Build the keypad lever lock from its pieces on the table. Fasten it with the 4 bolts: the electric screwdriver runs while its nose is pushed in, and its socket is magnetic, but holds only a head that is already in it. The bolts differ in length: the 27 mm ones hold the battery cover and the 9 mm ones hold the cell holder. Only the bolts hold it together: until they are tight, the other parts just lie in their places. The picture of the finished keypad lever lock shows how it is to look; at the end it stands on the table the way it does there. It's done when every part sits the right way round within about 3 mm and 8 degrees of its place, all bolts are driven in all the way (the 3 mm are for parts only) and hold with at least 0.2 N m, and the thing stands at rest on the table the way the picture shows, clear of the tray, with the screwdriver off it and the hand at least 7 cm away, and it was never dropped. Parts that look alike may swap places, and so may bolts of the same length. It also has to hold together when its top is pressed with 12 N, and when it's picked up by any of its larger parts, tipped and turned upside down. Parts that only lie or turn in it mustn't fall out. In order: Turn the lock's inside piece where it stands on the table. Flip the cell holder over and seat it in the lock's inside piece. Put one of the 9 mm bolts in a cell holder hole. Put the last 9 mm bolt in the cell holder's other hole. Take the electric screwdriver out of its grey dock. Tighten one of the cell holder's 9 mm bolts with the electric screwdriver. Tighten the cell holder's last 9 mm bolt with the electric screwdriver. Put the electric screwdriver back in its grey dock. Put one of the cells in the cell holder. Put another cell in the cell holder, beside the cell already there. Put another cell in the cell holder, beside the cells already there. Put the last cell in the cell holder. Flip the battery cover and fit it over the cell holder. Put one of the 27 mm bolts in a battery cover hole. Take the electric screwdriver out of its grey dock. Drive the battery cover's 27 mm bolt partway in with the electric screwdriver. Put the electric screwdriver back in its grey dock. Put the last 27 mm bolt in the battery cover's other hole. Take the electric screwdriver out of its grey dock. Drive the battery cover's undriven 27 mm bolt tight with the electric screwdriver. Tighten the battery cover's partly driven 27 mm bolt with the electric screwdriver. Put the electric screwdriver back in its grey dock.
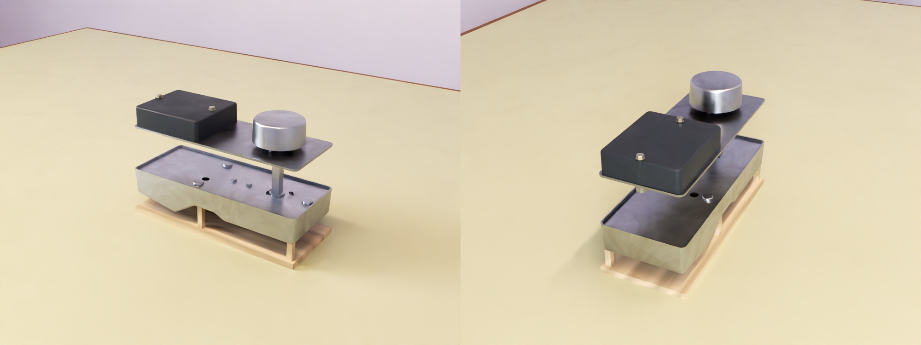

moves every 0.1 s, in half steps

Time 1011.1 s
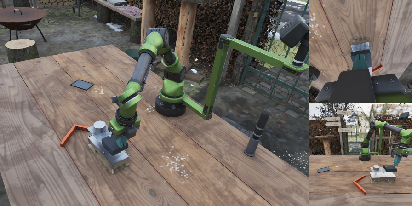C534 R482654409486598516424500434002e509577472

hold
hold
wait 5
R500502500
R500504500
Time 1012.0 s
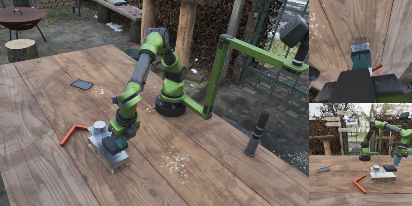C534 R482655409486598516424500434002e509577472

hold
hold
hold
hold
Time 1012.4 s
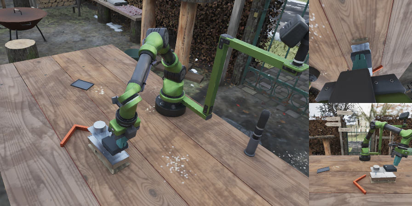C534 R482655409486598516424500434002e509577471

hold
hold
Re509500495
hold
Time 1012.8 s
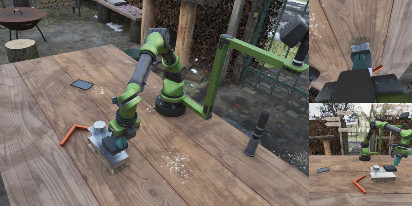C534 R482655409486598516424500434002e510577471

hold
R500502500
hold
R502504499
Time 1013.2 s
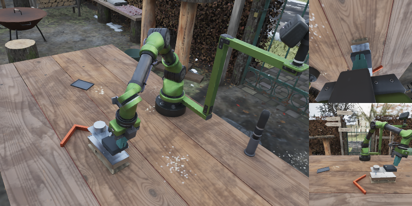C534 R481655409486598516424500434002e510577471

hold
hold
hold
hold
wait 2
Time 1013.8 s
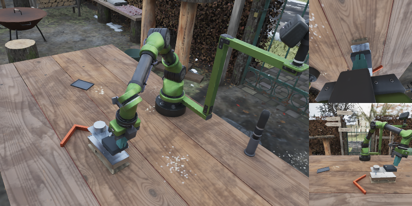C534 R482655409486598516424500434002e510577471

hold
hold
hold
hold
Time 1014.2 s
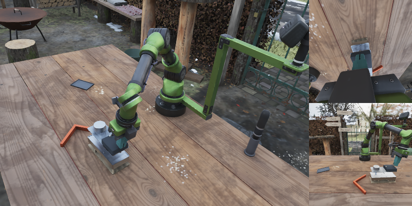C534 R482655409486598516424500434002e510577471

hold
hold
hold
hold
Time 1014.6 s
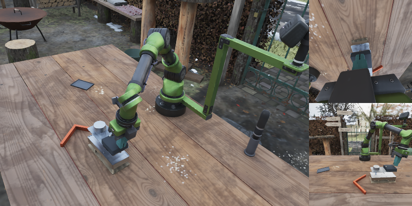C534 R482655409486598516424500434002e510577471

hold
hold
hold
hold
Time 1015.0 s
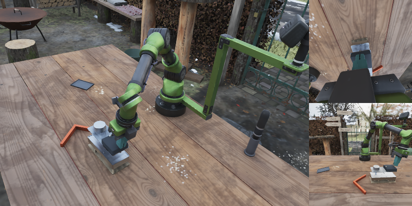C534 R482655409486598516424500434002e510577471

R502504499508500506500
R501504498519500516500
R501504498527500522500
R501502498527500524500
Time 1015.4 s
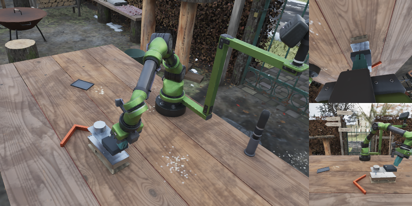C534 R482656408476593528424500434002e514581465

R501500498527500524500
R501500498527500524500
R501502498522500519500
R502502499511500511500
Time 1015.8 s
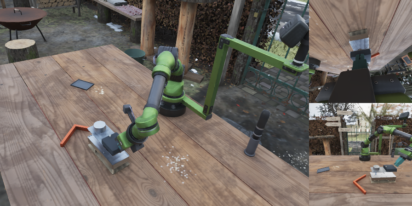C534 R482656408462581545424500435002e520589456

hold
R500500500
R500502500
hold
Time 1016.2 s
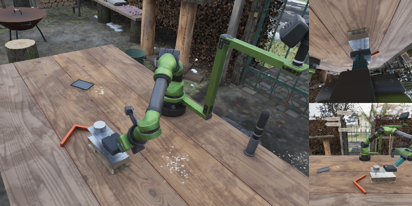C534 R482656408460580546424500435002e521590455

hold
hold
Re514502496
hold
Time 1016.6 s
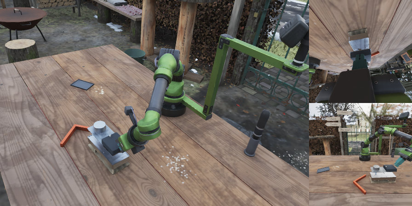C534 R482656408460580546424500435002e522590455

hold
hold
R500502500
R500504500
hold
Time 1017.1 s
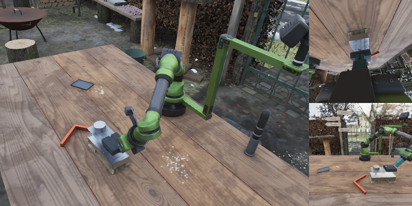C534 R482657408460580546424500435002e522590455

hold
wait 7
R500502500
R500504500
hold
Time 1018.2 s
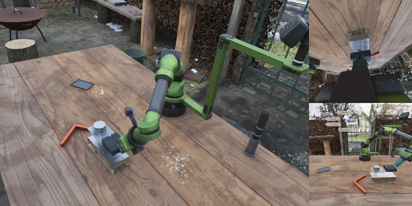C534 R482657408460580546424500435002e522590455

hold
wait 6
R500504500
R500508500
R500508500
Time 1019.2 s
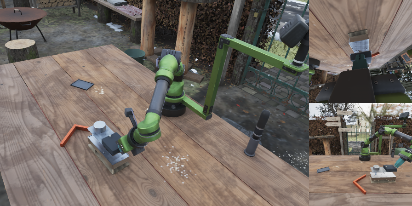C534 R482658408460580546424500435002e522590454

R498504501500500500515
R498500501500500500508
R500500500
hold
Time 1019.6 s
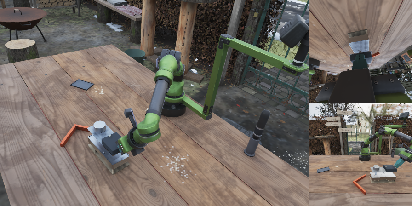C534 R482658408460580546424500435002e522590454

hold
hold
hold
hold
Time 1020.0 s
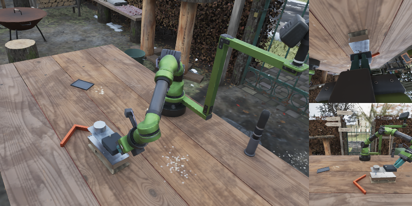C534 R482659408460580546424500435010e522590454

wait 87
R500498500
R501484498492500494500
R503468497484500488505
R508454498486502487500
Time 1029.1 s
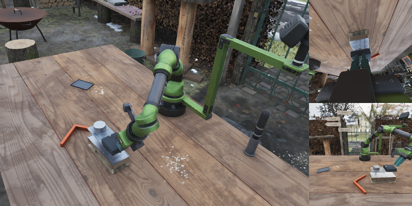C534 R483655408464584541424499435010e521587457

R516450500492506492512
R544458502495518495500
R576474504497530497510
R591484506497536497500
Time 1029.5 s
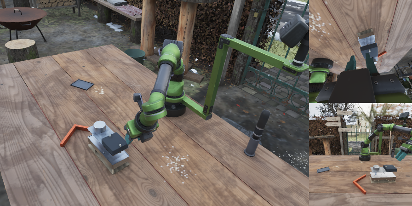C534 R495646408475588541415500448031e523583460

R595488505495538497511
R595488505495538497500
R594490503495538497509
R593490506493538498500
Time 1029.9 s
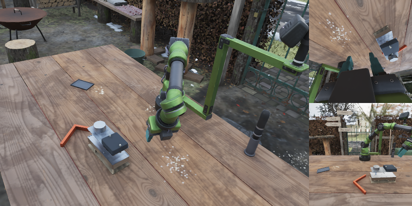C534 R515643409488590543403500474052e529581461

R593490508493538498507
R593492508493538498500
R593496508496538499505
R594496510494538500500
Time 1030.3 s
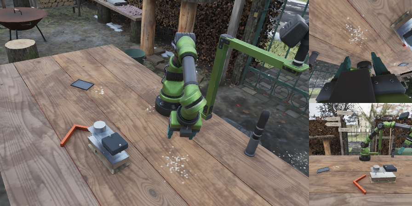C534 R536642411501591540400500503064e534577464

R592496512494538500504
R591498513494538500500e513480523
R591500514494538500500
R592502516494538502500e506482523
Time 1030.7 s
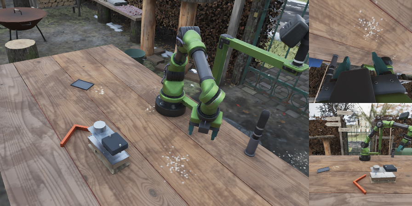C534 R556642414511593534405500531068e538573469

R592504516494538502500e501484520
R590504517494540502500e503486520
R591506521495540504505e505488517
R591508521495538504500e504490514
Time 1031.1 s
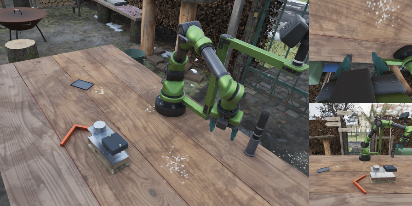C534 R576643419517595526418499557068e539570473

R588508519495538504500e505494511
R586508520495536504500e504496507
R583508523495532504505e507498504
R575508525495526504497e509500502
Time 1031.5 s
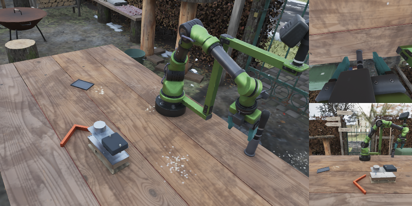C534 R595645424520596518434500575073e540569475

R568510529495518505500e510502497
R558512532495510505500e509504494
R552512531495504505500e508506492
R548510530493502506500e510506491
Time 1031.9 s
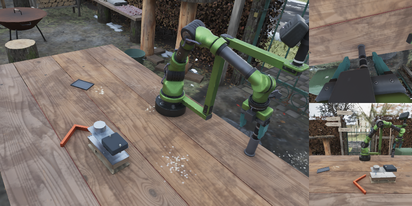C534 R607647430516598513440500580070e542570474

R541510530494500508500e512506492
R526506520e500510485
Re485514477
Re477516475
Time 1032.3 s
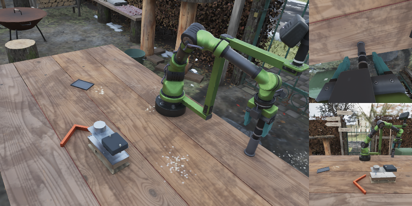C534 R612648434513599511439499580070e542572470

Re476520473
Re476522471
R502500501498500501503e481522474
R513502511495500505500
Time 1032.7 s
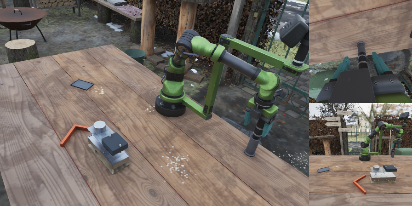C534 R612648434513599510440500580070e538576465

R523504516494500510500
R518502514496500507500e514510492
R505500505499500502503e490522478
R500500500500500500495e482526472
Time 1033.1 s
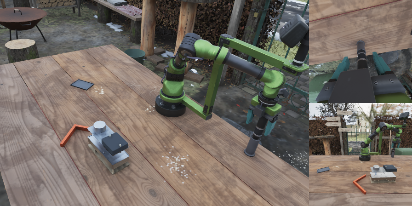C534 R615649436509599507440499580073e540579462

R500500500500500500493e484528473
R508500506497500503500e500518484
R519502516492500508500
R518500514494500508500e525502499
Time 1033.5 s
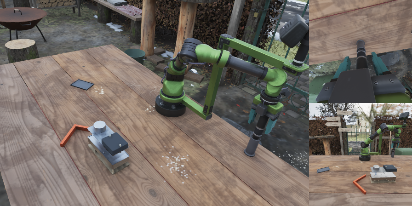C534 R617649438506600505440500580066e540582459

R507500504e507514488
Re495522481
R505500505497500503500e505516486
R513500511494500508503
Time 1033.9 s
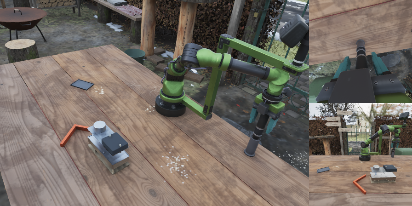C534 R619649439503600502440500580066e541585456

R513500511e521502501
R505500505499500502500
hold
R500500500498500501495
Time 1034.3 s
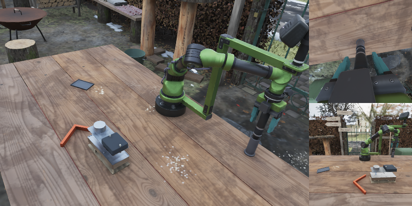C534 R620649440500600501440500580069e544586457

hold
R500500500500500500500
R500500500500500500505
hold
hold
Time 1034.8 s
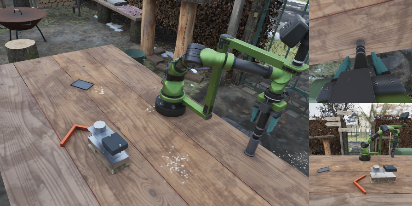C534 R620649440500600500440500580064e544585457

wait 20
R500500500500500500482
R500504500502500499500
R500508500
hold
hold
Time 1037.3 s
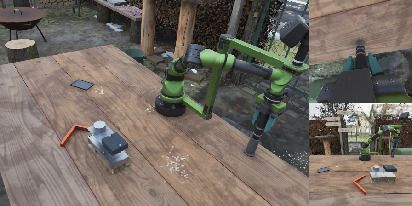C534 R620650440500600501440499580046e544586456

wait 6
R500502500500500500460
R500502500500500500460
R500500500500500500460
hold
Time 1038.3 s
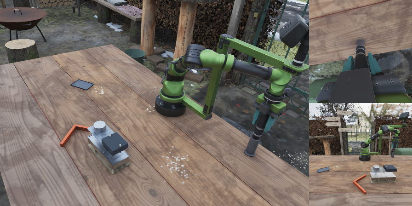C534 R620650440500600501440499580044e544586456

R500500500500500500460
R499500498500500500490
R499500498500500500490
R499500498500500500490
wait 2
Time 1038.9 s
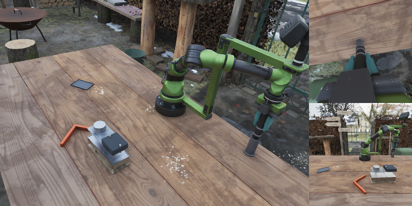C534 R620650440500600502440499580033e544586456

hold
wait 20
R498496499499500498500
R495490495501500496500
R492486492504500493500
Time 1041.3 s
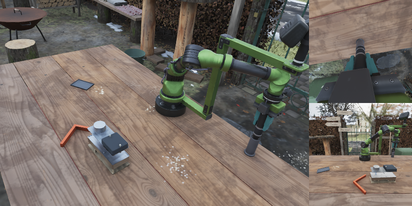C534 R619649440503600503440499580033e543586456

R489486491506500490500
R487486491508500490500
R487484489508500490500
R489488491504500493500
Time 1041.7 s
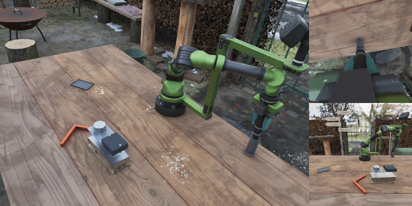C534 R617647438511599509440499580033e536587455

hold
hold
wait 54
R498496499503500497500
R495492495506500492500e481514491
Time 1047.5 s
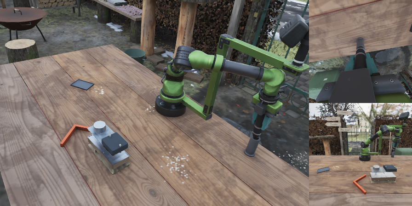C534 R616646438513599510439499580033e535588455

R492488492508500490500
R490486492508500492500
R490484492506500492500
R489484491506500492500
